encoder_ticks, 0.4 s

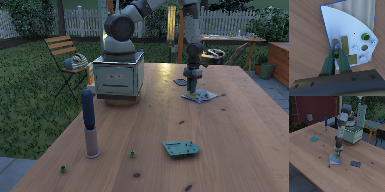R joints -32 53 -13 120 51 13 108, 367 116 799, 0 1 -100, 72 -69 -1, 16. Camera 261 -1102 1241, -12 92 -38, 99 13 0
1682,2648,1906,3410,2629,2196,3274,16

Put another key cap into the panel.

1694,2659,1919,3407,2633,2183,3266,8
